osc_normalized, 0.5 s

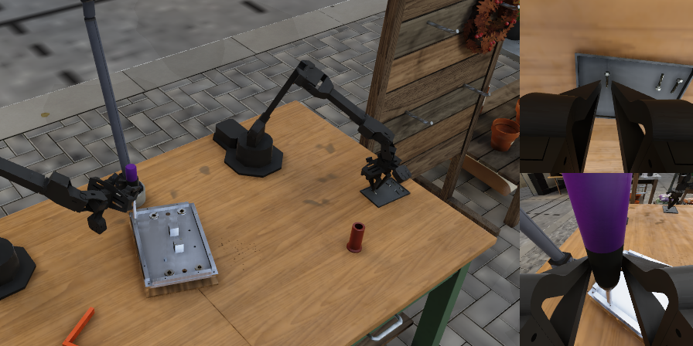R 161 -73 959, -25 90 -36, 96 27 0, 31. L 446 690 789, -1 1 -100, 5 100 1, 12. Camera 1455 -764 2194, -58 52 -63, 63 77 7

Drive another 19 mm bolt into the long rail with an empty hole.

[0.012, -0.005, -0.026, 0.008, -0.001, -0.002, 0.37, 0.010, 0.008, -0.074, 0.001, -0.012, 0.078, 0.65]
